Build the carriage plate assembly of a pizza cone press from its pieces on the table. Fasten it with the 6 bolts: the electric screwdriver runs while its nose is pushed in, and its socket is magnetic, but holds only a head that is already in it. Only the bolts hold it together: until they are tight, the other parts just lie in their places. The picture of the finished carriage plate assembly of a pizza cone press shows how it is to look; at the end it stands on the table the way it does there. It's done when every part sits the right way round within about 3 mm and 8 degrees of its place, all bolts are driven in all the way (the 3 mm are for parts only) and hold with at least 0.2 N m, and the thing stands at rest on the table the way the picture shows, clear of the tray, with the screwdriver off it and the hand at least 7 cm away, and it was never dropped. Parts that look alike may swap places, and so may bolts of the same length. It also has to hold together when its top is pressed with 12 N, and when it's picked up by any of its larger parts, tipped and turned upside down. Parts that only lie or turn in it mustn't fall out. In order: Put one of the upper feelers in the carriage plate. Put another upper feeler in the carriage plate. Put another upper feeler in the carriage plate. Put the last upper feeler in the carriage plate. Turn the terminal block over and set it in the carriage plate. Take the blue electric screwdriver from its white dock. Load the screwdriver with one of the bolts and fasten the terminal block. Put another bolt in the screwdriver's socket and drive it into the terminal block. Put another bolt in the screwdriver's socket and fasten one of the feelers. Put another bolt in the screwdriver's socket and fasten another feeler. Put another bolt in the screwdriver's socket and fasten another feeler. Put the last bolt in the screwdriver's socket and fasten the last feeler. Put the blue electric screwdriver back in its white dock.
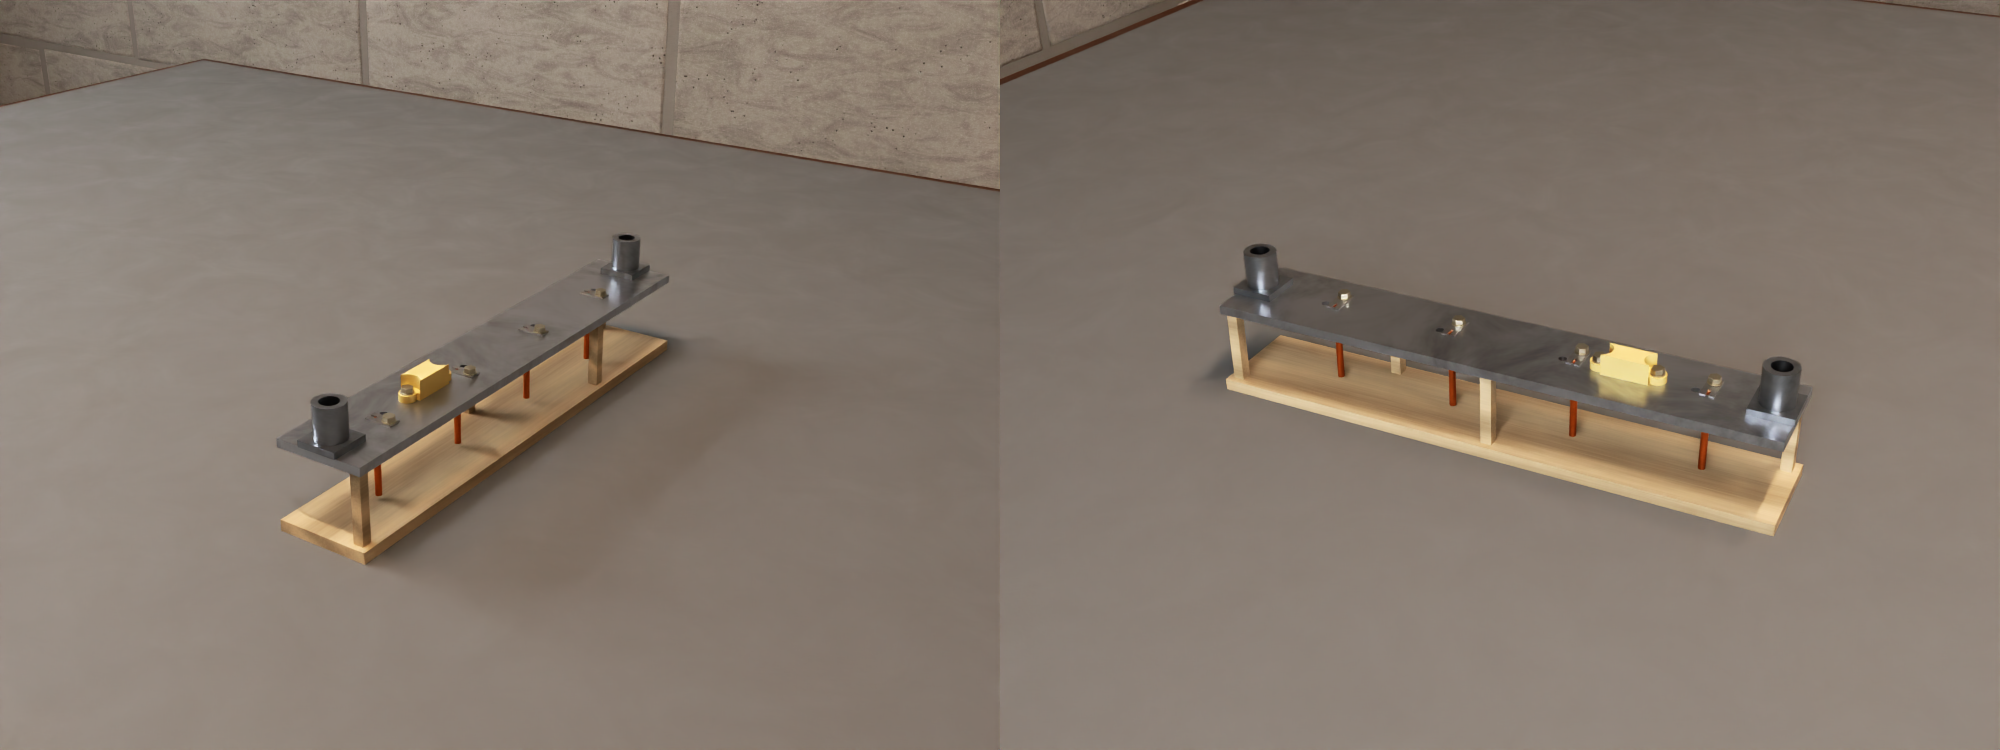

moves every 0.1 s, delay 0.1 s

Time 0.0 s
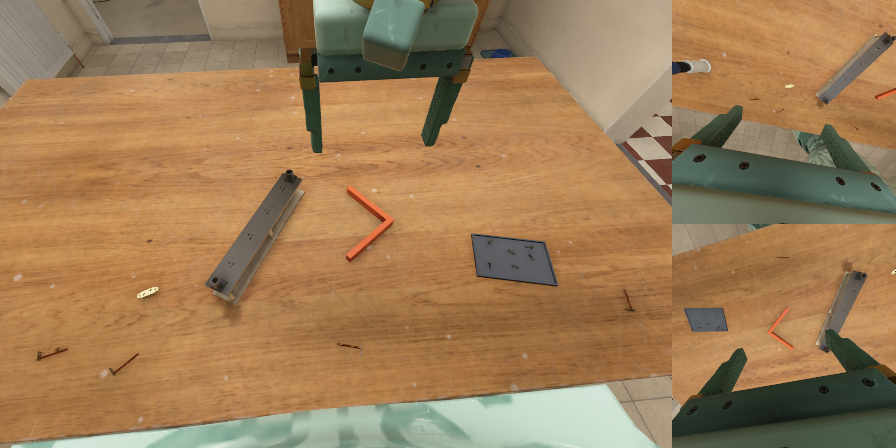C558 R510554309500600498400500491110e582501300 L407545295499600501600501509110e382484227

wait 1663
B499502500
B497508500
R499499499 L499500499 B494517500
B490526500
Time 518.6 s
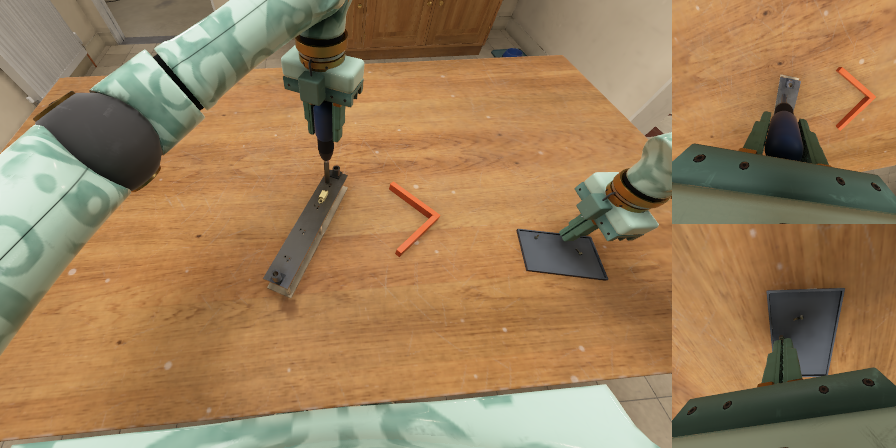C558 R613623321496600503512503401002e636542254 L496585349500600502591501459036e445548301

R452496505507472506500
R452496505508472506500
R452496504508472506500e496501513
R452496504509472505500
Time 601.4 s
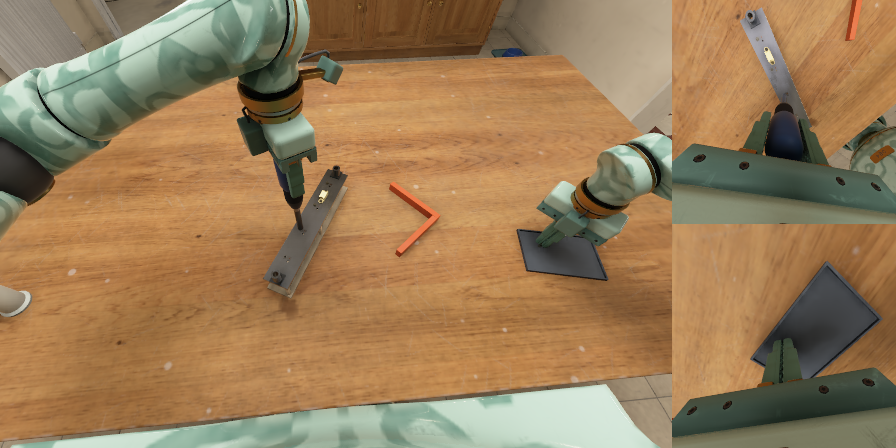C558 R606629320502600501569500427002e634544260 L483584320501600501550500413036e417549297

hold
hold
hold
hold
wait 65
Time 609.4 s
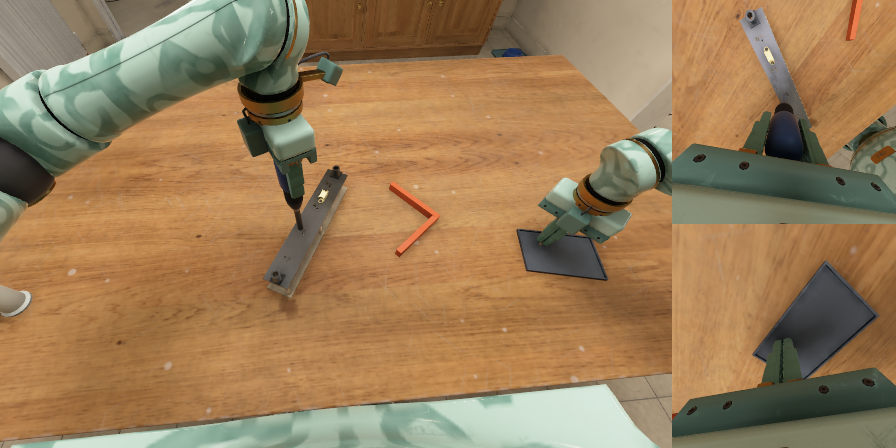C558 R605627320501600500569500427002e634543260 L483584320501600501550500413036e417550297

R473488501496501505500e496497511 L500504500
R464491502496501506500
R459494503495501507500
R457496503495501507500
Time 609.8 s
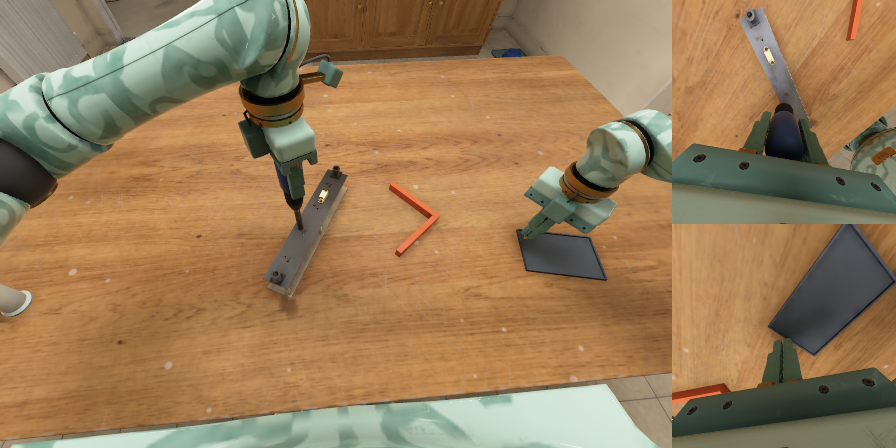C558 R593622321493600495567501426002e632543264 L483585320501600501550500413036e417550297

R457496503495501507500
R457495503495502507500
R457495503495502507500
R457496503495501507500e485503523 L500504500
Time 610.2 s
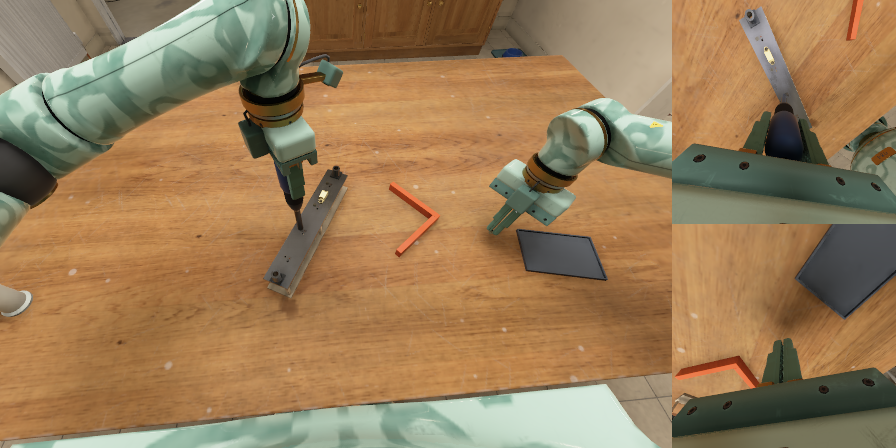C558 R575621322483598488565502424002e628545273 L483585320501600501550500413036e417550297

R457496502495501507500
R456495503495501506500
R456496502495502506500
R456495503495502507500
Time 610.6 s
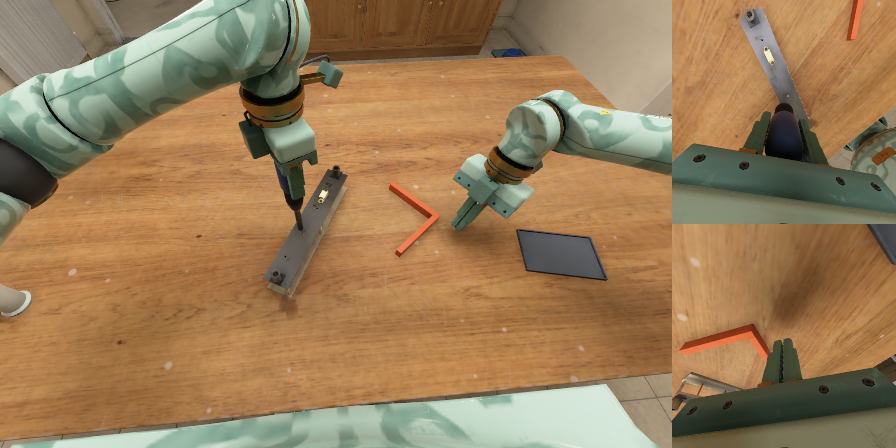C558 R557619323474595481564502423002e621547282 L483585320501600501550500413036e417550297

R457495503495501507500
R457495503495501507500
R458495504495502507500
R458495504495502507500 L500504500
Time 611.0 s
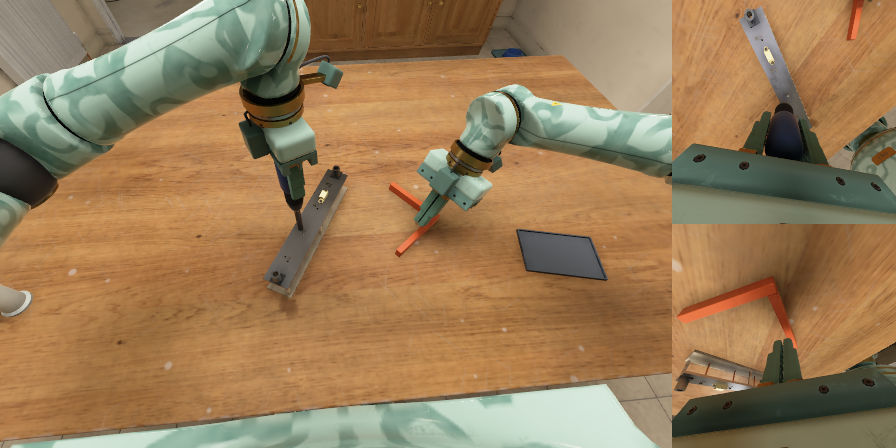C558 R538617325465590474562502422002e612551291 L483585320501600501550500413036e417550297

R457495502495501506500
R457495502495501506500
R457496503495501507500 L500503499
R457496504495501507500
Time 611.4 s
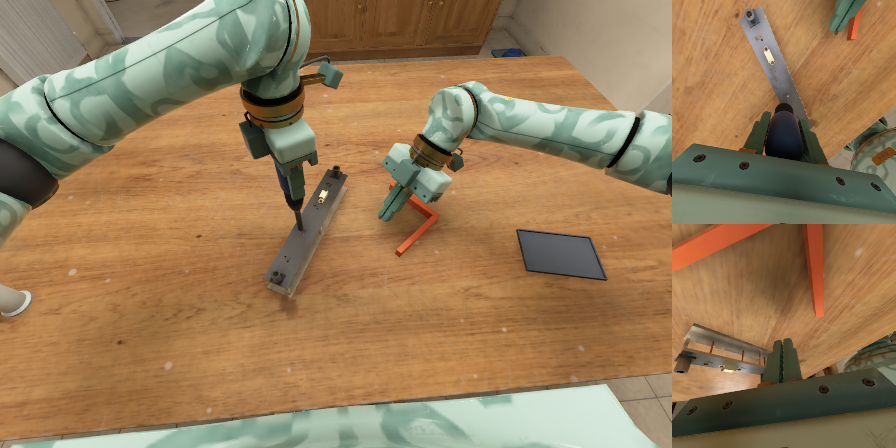C558 R520615326457584468561501420002e602555298 L483586320501600501550500413036e417551297

R457495503495502506500
R457494503495502506500e472506512
R457495503495501507500 L500504500
R460496503496501506500
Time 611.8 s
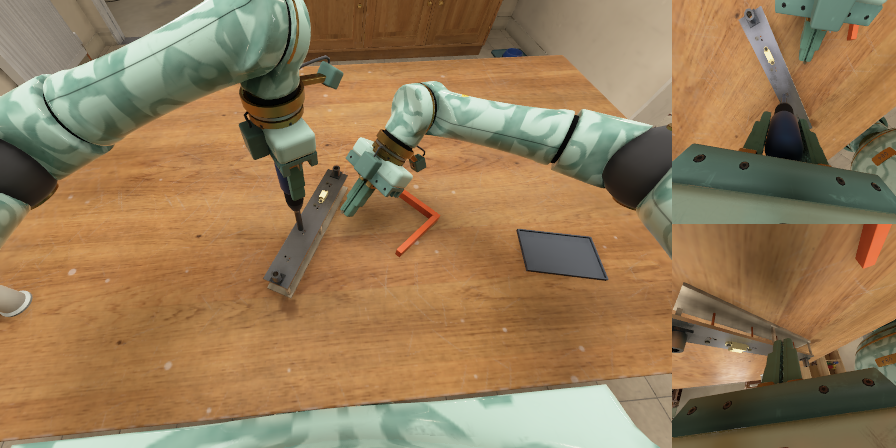C558 R502613327449577463559500419002e589558303 L483585320501600501550500413036e417550297

R464497503496501505500
R473501502497501504500
R482505501498501503500
R491508501
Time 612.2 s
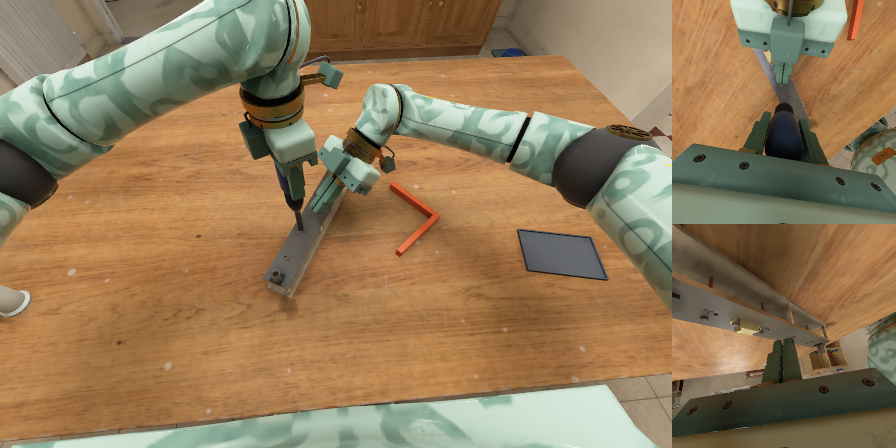C558 R489612328443571459558500419002e577561306 L483585320501600501550500413036e417550297

R497509501
R500508500
R500506500
R500503500
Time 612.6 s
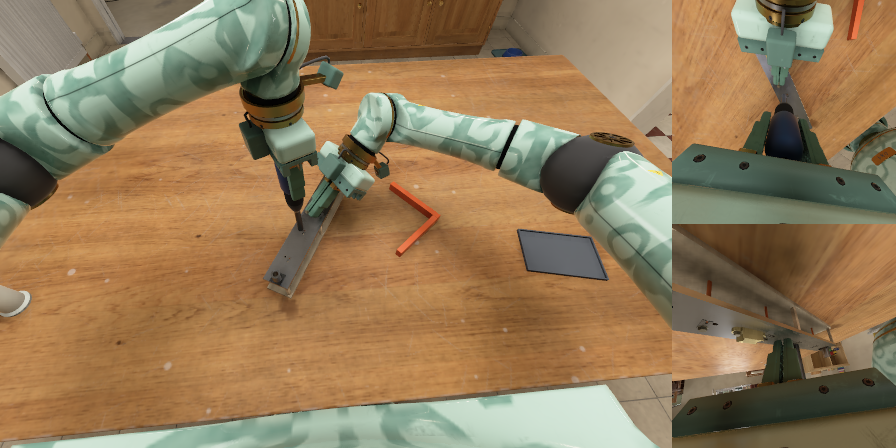C558 R487616328443571459558500419002e575563306 L483585320501600501550500413036e417550297

hold
L500504500
hold
hold
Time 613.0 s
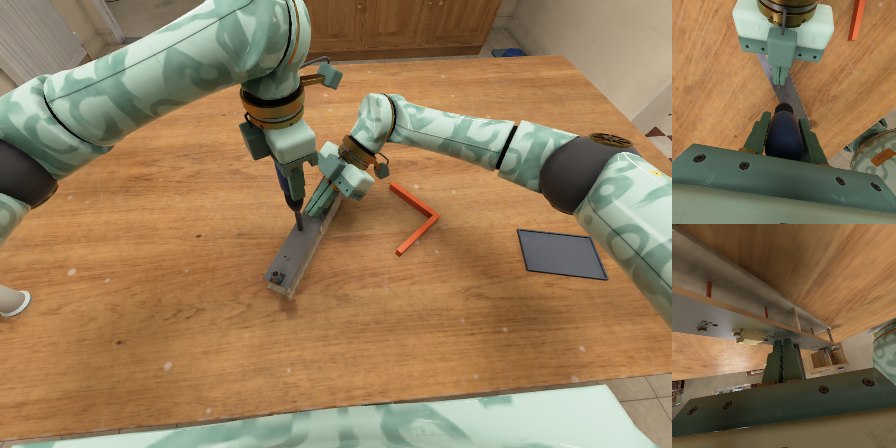C558 R487616329442571459558500419002e574564306 L483586320501600501550500414036e417551297

hold
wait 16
L500502500
L500500500
L500498500
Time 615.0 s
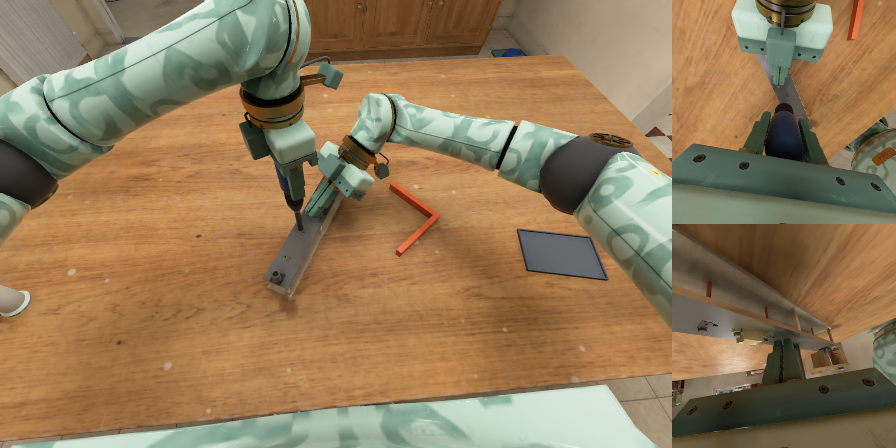C558 R487616329442571459558500419002e574564306 L483585320501600501550500413036e417551297

L500495500
L500493500
L499488499
R500499499 L498485497502500499500
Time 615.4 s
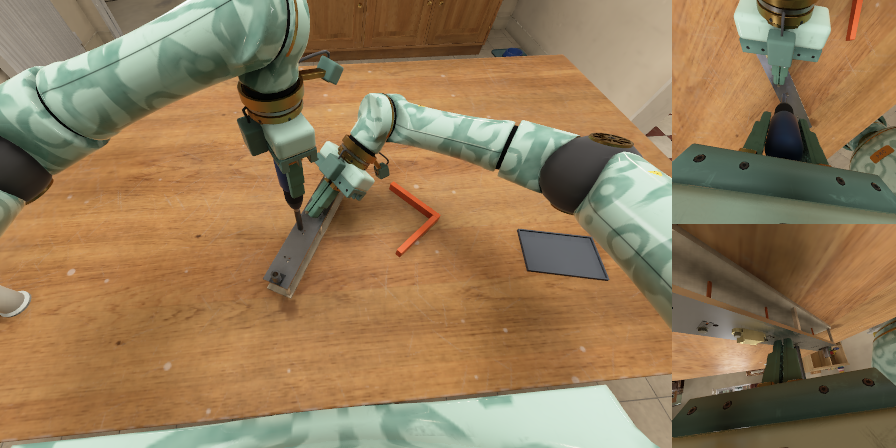C558 R487616328442570459558500419002e574564306 L483583320501600501550500413036e417549297

R500494498500500501500 L495484495503500497500
R497487493497500504500 L490480489505500493500
R495482486495500507500 L485475484507500489500e470503487
R493482479493500510500 L482474481509500487500
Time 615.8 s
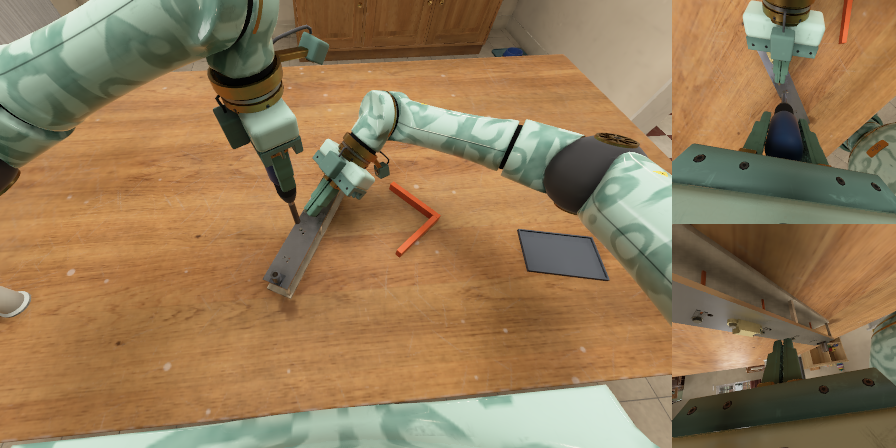C558 R486612327440567457558500418002e576563305 L480576316509599507550502413036e412546296

R492484478493500511500 L482477482509500487500
R494489483494500509500 L487486487507500489500
R496493489496500506500 L493494492505500492500
R498496495497500503500 L497500496503500495500
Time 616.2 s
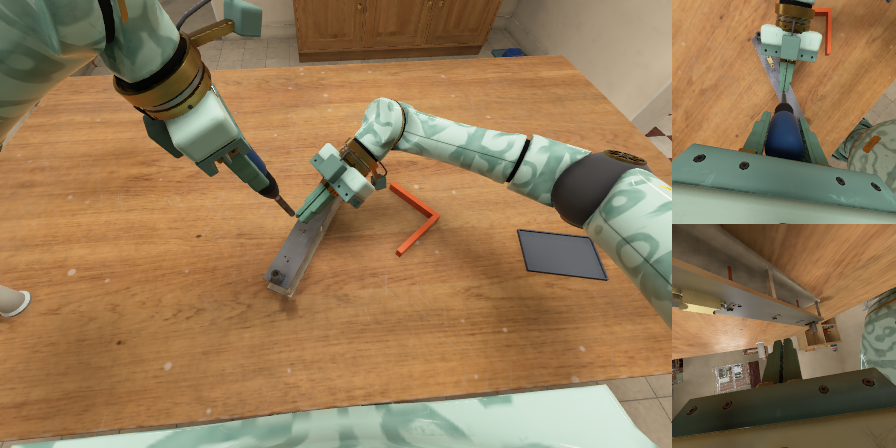C558 R483607319432555452558501418002e580567303 L473568310526595519550503414036e398550288

L500502499
hold
hold
R501499499
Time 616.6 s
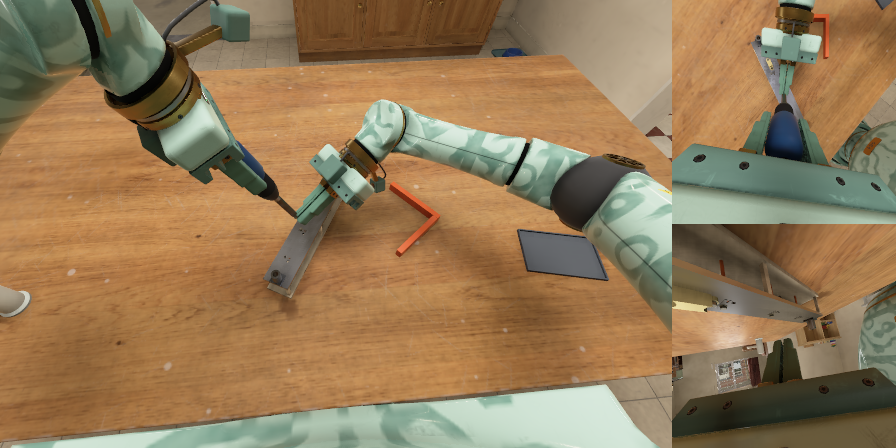C558 R483606318431553451558500418002e580568302 L473569310528594520550503414036e396553286

hold
hold
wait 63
R500497500
R500496499
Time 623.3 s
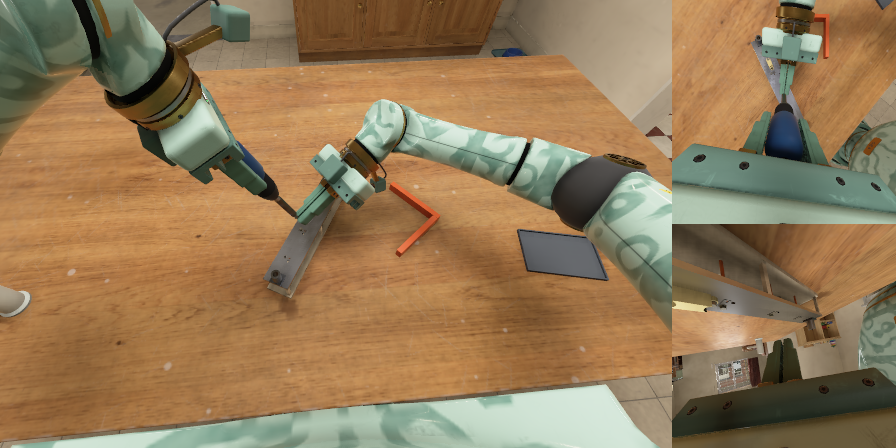C558 R483606318431553451558500418002e580568302 L473569310528594520550503414036e396553286

R499495499
R499496499
R499496499
R499497499
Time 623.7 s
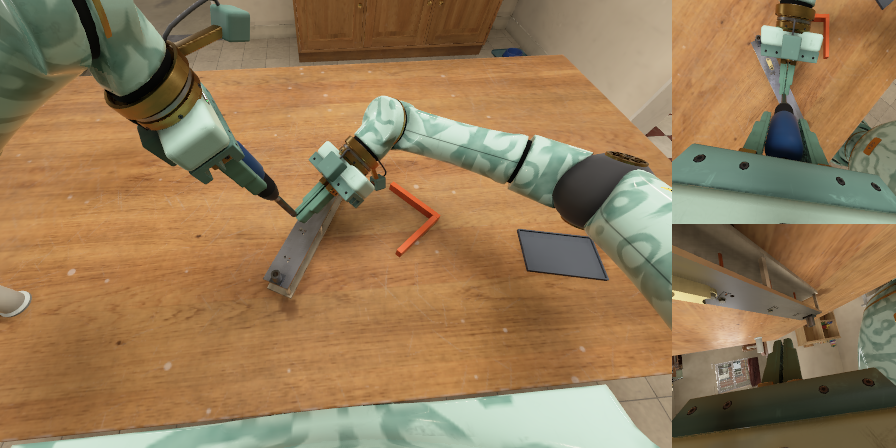C558 R483604318431553451558500418002e580568303 L473569310528594520550503414036e396553286

R500497499
R500497499 L500499499499497499500
L500499499497490498500
L500499499496487498500e499498500
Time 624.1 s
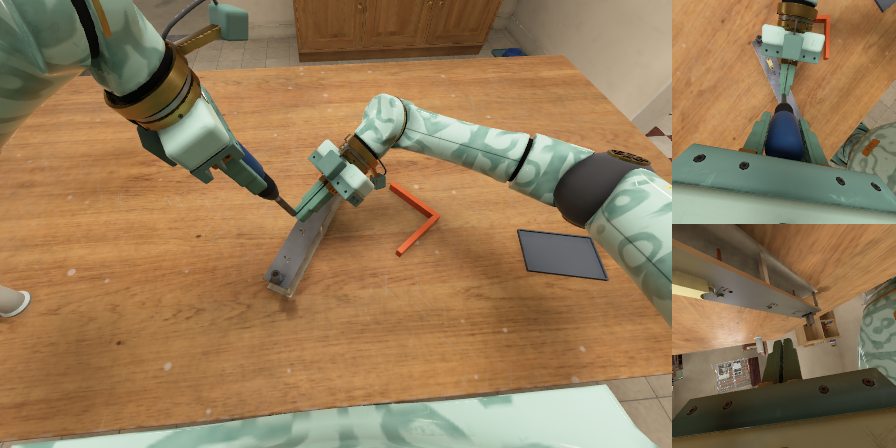C558 R483603318431553451558500418002e580567303 L473569310529594520553502415036e396553286

L500499499498494499500
L500499499501502500500
L500499499
hold
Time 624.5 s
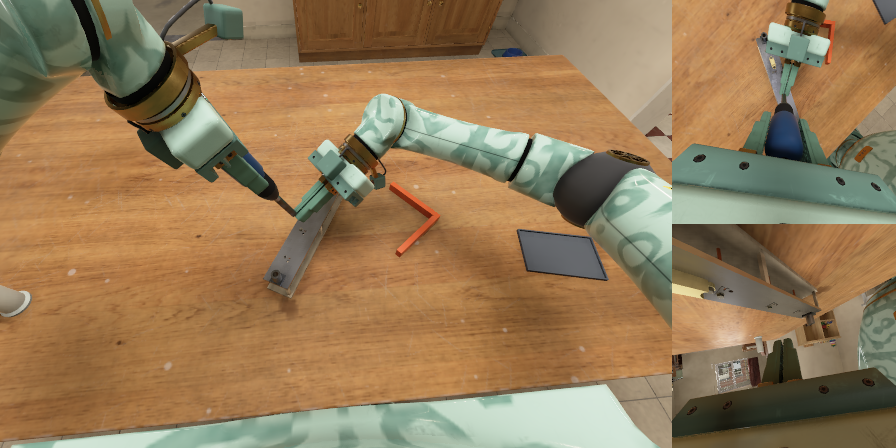C558 R483603318431553451558500418002e580567303 L473569310529594521559500419036e396553286

hold
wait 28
R500500499500500500514
R500500499500500500509
hold
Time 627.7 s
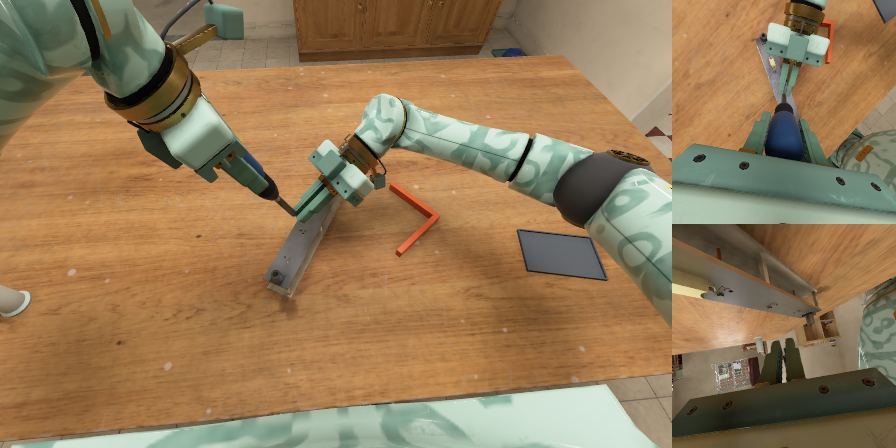C558 R483603318431553451558500418016e580567303 L473569310529594521559500419036e396553286

hold
R500499500
R503498502 L500497498499500501500
R506497504 L500497496498500503500
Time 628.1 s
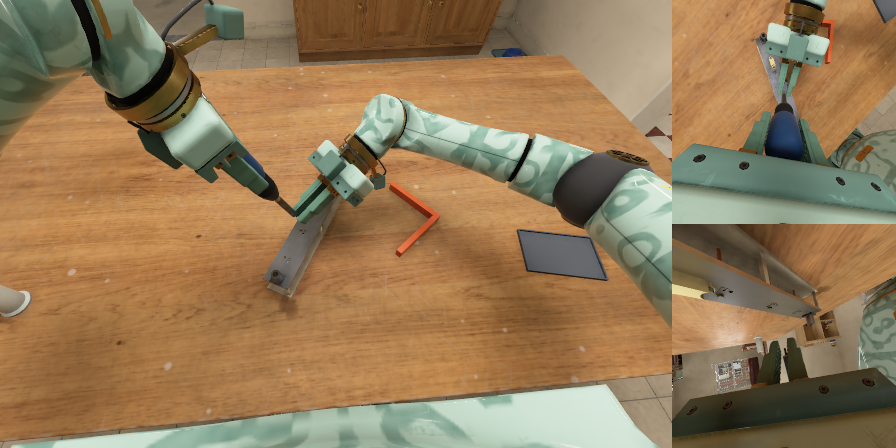C558 R483603318431553451558500418011e580567303 L473569310528594520559500419036e396553286

R509494505 L503502494495500507500
R510491506 L505509491492500511500
R508489505 L507516490491500514500
R506488504 L508521490491500515500
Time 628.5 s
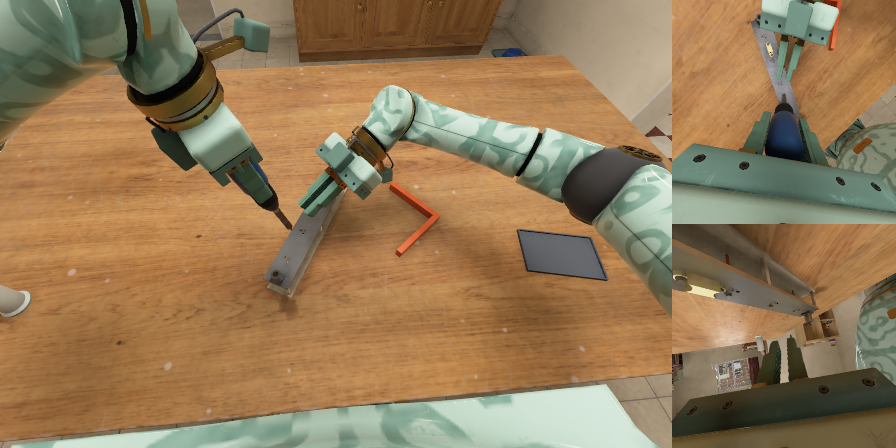C558 R486601321431553451558500418011e582566303 L475572307517598512559500419036e399547289

R503490501 L506520493492500512500
R501494500 L503515495494500508500
L501510497
L501505499
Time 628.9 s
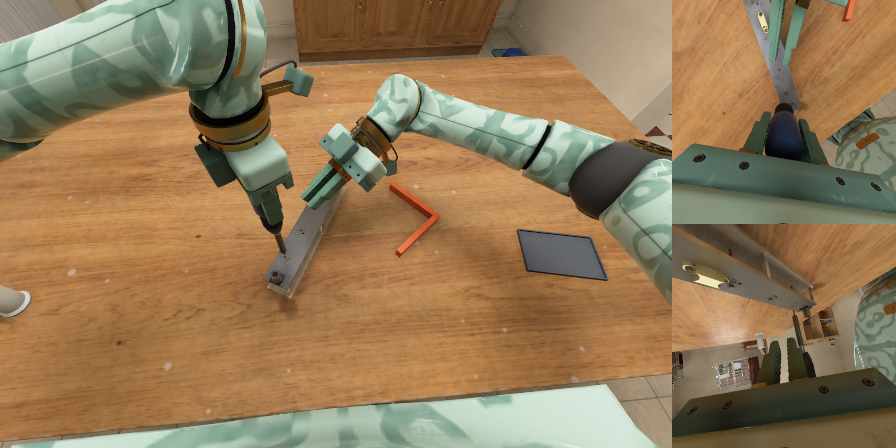C558 R487598322431553451558500418011e583564303 L477580305501600501559500419036e407543294

R500499499 L501501499
hold
hold
hold
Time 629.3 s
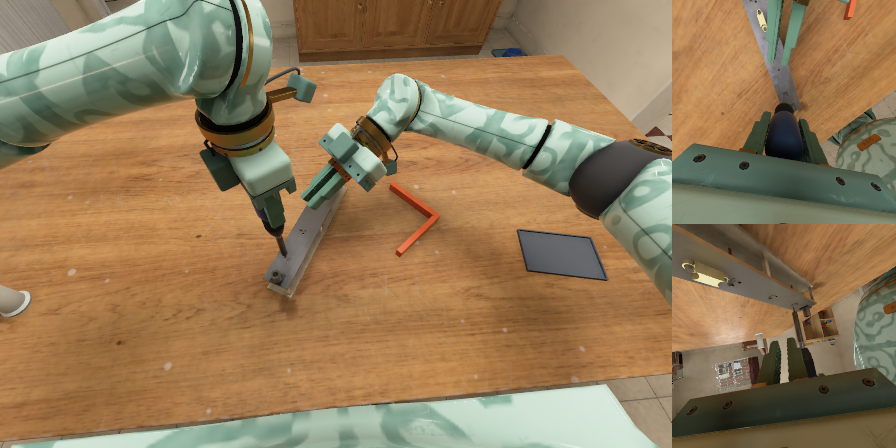C558 R487597322431553451558500418011e583564303 L477581305501600501559500419036e407544294

hold
hold
hold
hold
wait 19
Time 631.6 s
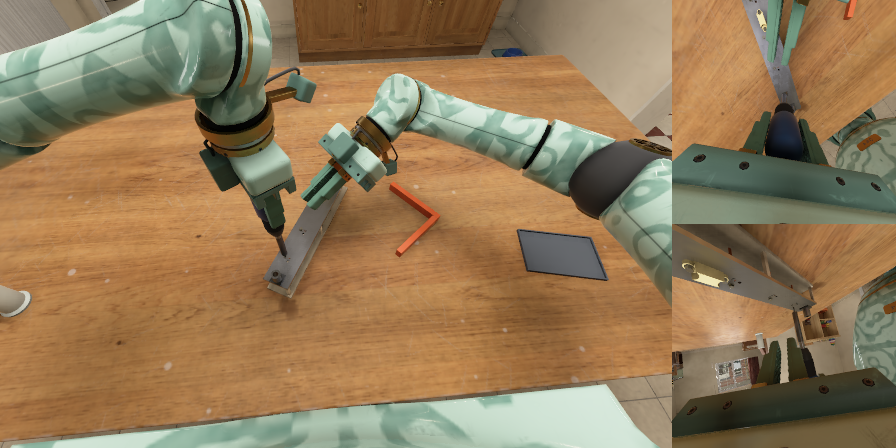C558 R487598322431553451558500418011e583564303 L477581305501600501559500419036e407544294

hold
hold
hold
hold
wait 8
